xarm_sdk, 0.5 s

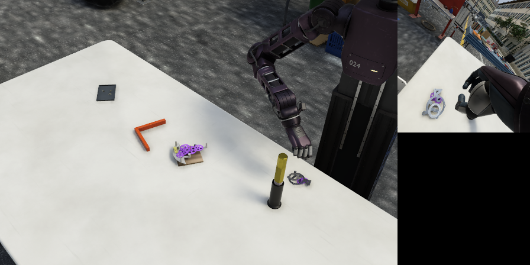R 295 -77 121, 3 8 -100, 40 91 8, 6, tips 14 26 90, 15 53 92, 5 37 62, -8 34 55, -18 33 50. Base. Camera 1343 287 1164, -59 -45 -66, -61 79 1
arm.set_servo_cartesian([295.1, -76.9, 121.2, 175.2, 0.1, 156.4])
arm.set_gripper_position(59)
arm.move_thumb(14.4, 26.5, 90.3)
arm.move_index(15.1, 52.6, 91.8)
arm.move_middle(5.5, 36.8, 61.9)
arm.move_ring(-8.1, 33.8, 55.1)
arm.move_little(-18.0, 32.9, 49.9)
base.move(0.0, 0.0, 0.0)

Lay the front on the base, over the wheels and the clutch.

arm.set_servo_cartesian([286.1, -70.0, 103.7, 175.2, 0.1, 157.4])
arm.set_gripper_position(41)
arm.move_thumb(14.5, 27.5, 90.3)
arm.move_index(14.9, 51.6, 91.6)
arm.move_middle(5.5, 36.3, 62.3)
arm.move_ring(-8.1, 33.9, 55.1)
arm.move_little(-17.9, 32.9, 50.1)
